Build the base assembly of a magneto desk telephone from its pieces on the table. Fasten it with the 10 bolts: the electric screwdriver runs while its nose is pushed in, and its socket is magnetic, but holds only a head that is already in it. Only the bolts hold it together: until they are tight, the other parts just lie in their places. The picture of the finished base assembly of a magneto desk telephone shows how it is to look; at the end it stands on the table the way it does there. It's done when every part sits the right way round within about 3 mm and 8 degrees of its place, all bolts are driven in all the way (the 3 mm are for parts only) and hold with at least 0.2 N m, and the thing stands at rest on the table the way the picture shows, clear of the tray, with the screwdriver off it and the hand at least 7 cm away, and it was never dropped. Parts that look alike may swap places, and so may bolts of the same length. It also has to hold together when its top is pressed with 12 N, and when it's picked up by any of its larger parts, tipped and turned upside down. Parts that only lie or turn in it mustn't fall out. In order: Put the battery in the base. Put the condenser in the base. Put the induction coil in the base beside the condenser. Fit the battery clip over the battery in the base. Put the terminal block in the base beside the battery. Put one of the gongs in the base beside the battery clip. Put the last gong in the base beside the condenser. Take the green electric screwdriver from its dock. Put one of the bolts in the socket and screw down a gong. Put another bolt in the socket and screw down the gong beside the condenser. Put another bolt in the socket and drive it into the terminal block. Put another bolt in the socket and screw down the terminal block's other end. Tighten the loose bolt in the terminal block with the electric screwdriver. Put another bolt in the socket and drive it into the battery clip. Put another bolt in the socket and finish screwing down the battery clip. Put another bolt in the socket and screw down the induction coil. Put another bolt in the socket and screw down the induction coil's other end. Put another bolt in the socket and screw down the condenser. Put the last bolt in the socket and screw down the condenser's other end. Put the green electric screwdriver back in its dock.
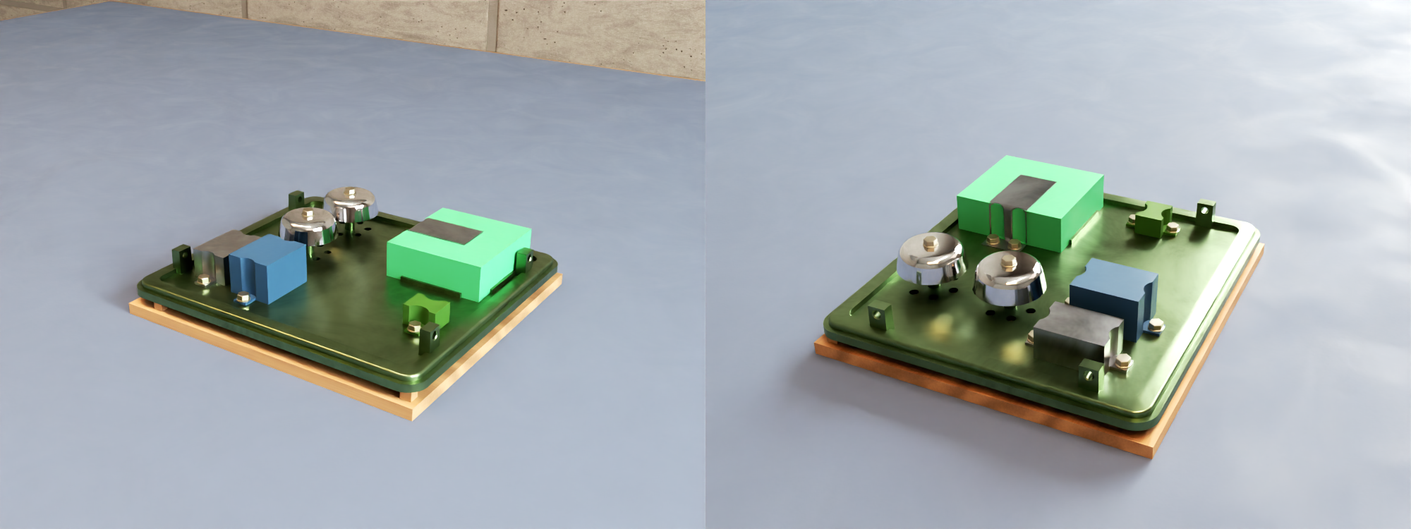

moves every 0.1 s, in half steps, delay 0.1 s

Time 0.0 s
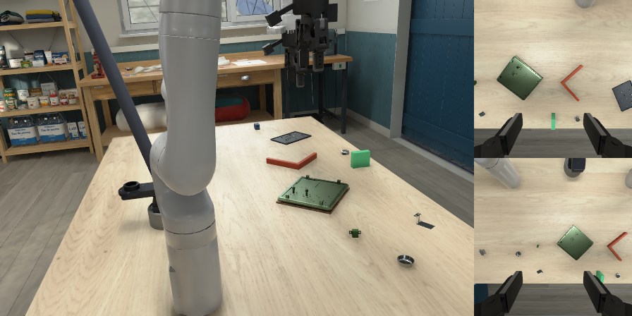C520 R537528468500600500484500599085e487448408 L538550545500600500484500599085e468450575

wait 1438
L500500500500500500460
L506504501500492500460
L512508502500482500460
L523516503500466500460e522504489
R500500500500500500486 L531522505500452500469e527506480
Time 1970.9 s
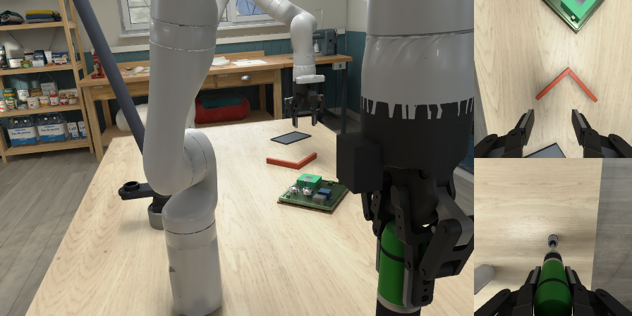C520 R529553320502600500516500401037e490450385 L550589573500600500401500485056e491464600

R500526500
R498530499
R500536500
R500544500
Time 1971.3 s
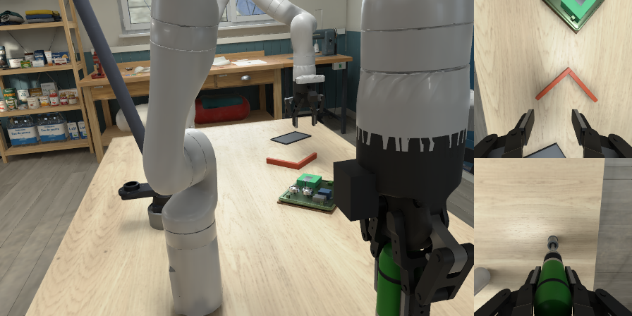C520 R529560320503600500516500401037e492450383 L550589573500600500401500485056e491464600

R501546498
R500546500
R500538500
R500532500
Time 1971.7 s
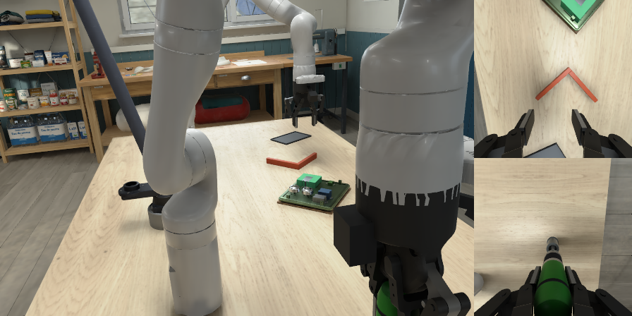C520 R529569320503600500516500401037e494452381 L550589573500600500401500485056e491464600

R500522500
R502516501
R499514502
R499514502
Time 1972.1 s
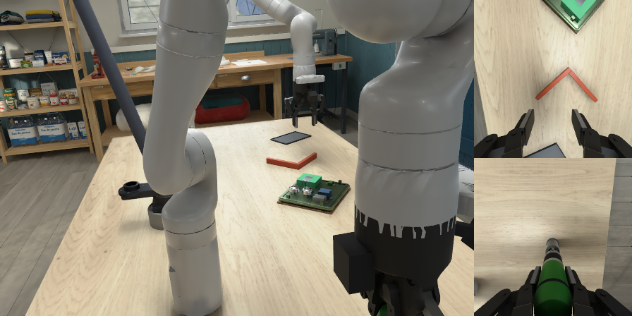C520 R529575320503600500516500401037e497452379 L550589573500600500401500485056e491464600

R500510500
R500510500
R497508501
R498506499
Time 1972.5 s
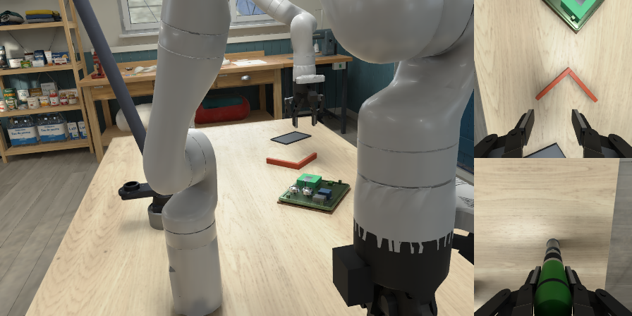C520 R529578321503600500516500401037e498453378 L550589573500600500401500485056e491464600

R500504500
R500502500
R500500500
hold
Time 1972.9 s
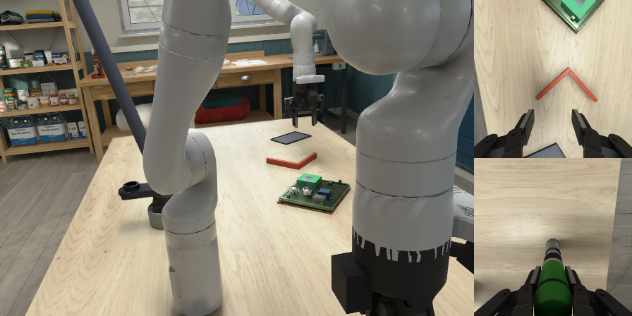C520 R529580320503600500516500401037e498453377 L550589573500600500401500485056e491464600

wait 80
R500502500500500500520
hold
hold
hold
hold
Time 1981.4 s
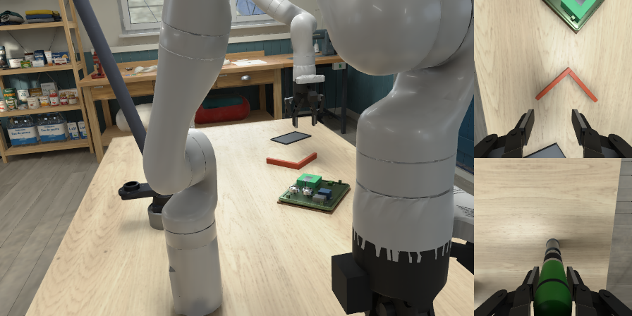C520 R529580320503600500516500401053e498453377 L550589573500600500401500485056e491464600

hold
hold
R500498500
R500494500
R500486500
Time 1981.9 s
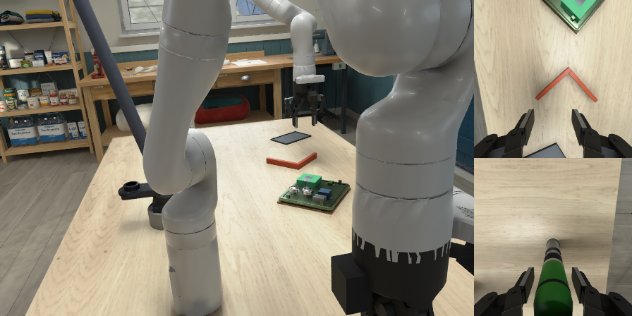C520 R529579320503600500516500401057e498453377 L550589573500600500401500485056e491464600

R500478500
R500468500
R499460502
R500454500
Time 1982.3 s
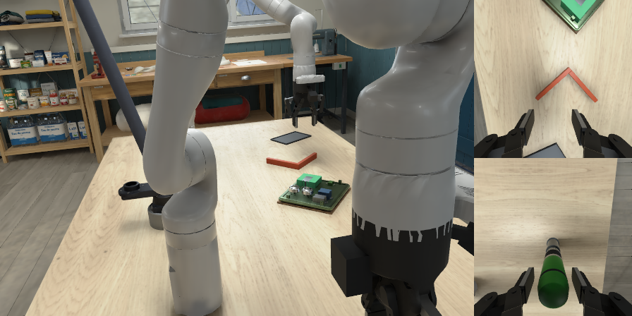C520 R529573321503600500516499401057e495452380 L550589573500600500401500485056e491464600

R498450499
R498448499
R498446499
R498450499
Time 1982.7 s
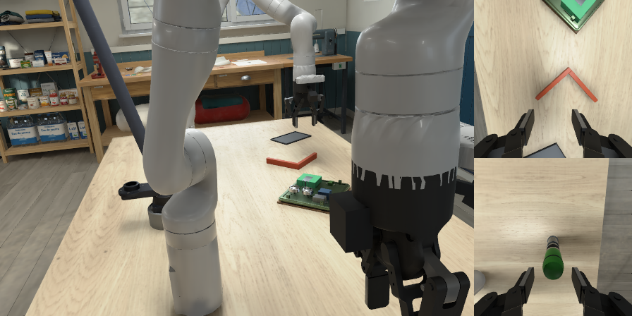C520 R529562320503600500516499401057e491450383 L550589573500600500401500485056e491464600

R498456499
R498464499
R500474500
R500488500
